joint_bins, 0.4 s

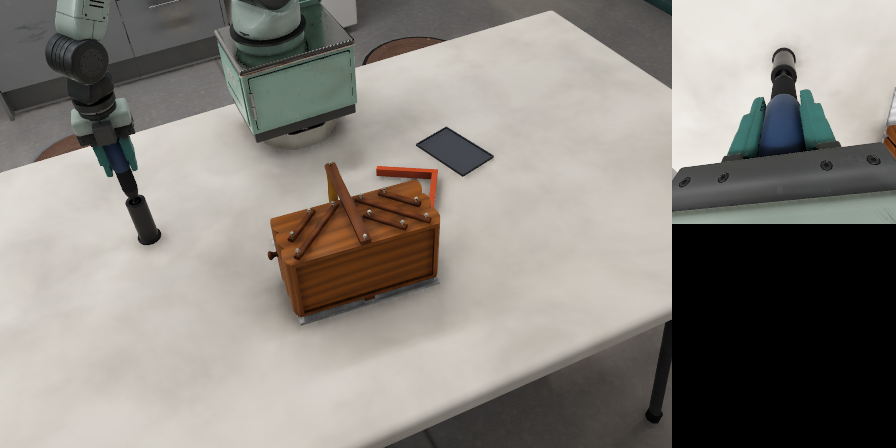R joints 62 32 2 116 -2 32 -53, 217 -404 193, 1 0 -100, 9 100 0, 34. Camera 1240 -337 920, -67 22 -70, 39 92 -8

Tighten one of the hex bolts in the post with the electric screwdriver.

123 99 129 119 130 166 132 1
